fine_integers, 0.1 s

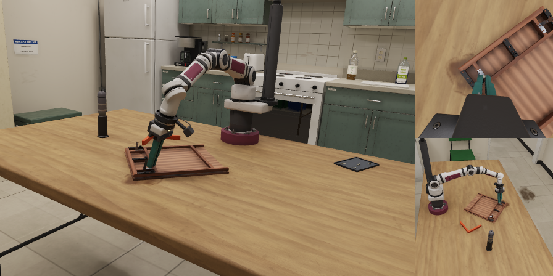R 566 -19 40, 4 -31 -95, -99 -16 1, 6. Camera 1334 661 406, -82 -51 -26, -54 84 5
56614,-1881,4039,22126,-18832,3400,603

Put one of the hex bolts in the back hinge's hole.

56608,-1883,3718,22131,-18830,3401,0
